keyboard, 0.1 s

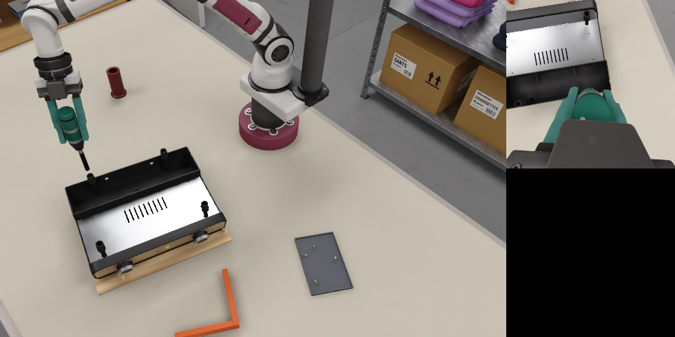R -372 727 709, 6 94 -32, -98 0 -20, 34. Camera 970, 1 76 65, 100 -1 0

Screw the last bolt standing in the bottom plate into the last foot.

> f6 x34
